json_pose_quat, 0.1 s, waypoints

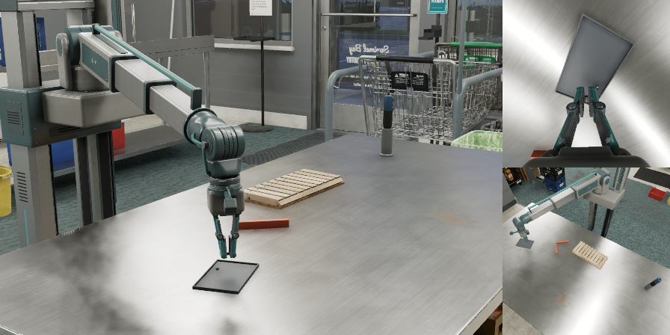R 823 -335 48, 4 -2 -100, -68 -73 -1, 6. Base. Camera 1687 -1411 578, -58 78 -25, 81 59 -1
{"arm": {"position": [0.823, -0.335, 0.048], "rotation": [0.002, 0.930, -0.368, 0.020], "gripper": 0.006}, "base": [0.000, 0.000, 0.000]}

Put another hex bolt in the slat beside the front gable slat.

{"arm": {"position": [0.793, -0.248, 0.078], "rotation": [-0.001, 0.934, -0.344, 0.098]}, "base": [0.000, 0.001, 0.000]}
